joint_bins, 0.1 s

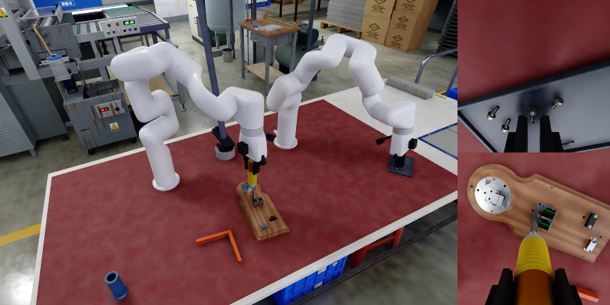R joints 30 -7 12 127 2 60 116, 374 -42 215, 0 0 -100, 96 27 0, 34. L joints -8 29 -32 122 45 28 122, 474 670 34, 22 6 -97, -28 96 0, 10. Camera 1057 -404 858, -74 30 -60, 41 91 -6

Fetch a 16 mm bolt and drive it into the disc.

128 128 128 128 128 128 128 59 128 128 128 128 128 128 128 29
